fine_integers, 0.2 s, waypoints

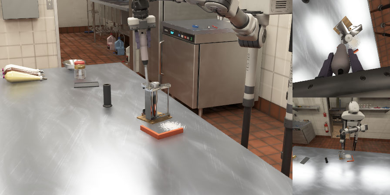R 690 -143 349, -8 -1 -100, -98 17 8, 35. Base. Camera 1286 1445 648, -34 -89 -30, -93 36 -1
68997,-14303,34939,19790,-23493,-683,3484,0,0,0

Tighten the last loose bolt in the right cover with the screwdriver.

68135,-13110,34942,19644,-23500,545,2524,-3,15,-1
